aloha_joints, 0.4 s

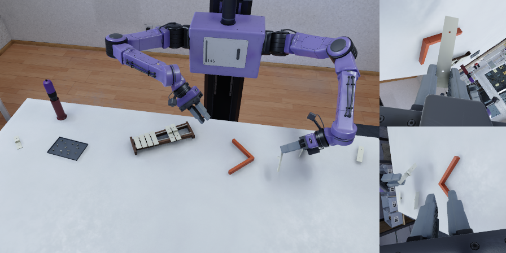R joints 103 53 85 114 91 51 47, 518 -43 203, 31 67 -67, 9 -73 -68, 18. L joints 124 48 26 75 28 -85 45, 563 277 129, 0 -81 -58, 63 -45 63, 20. Torso joints 632. Base. Camera 1371 49 1040, -69 -12 -72, -16 99 -1
[2.170, 0.836, 0.461, 1.302, 0.488, -1.475, 0.784, 0.22, 1.802, 0.922, 1.476, 1.984, 1.581, 0.896, 0.825, 0.19, 0.632, 0.000, 0.000, 0.000]

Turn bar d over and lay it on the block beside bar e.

[1.960, 0.741, 0.668, 1.329, 0.854, -1.565, 0.988, 0.13, 1.763, 0.863, 1.470, 1.947, 1.560, 0.816, 0.834, 0.19, 0.632, 0.000, 0.000, 0.000]
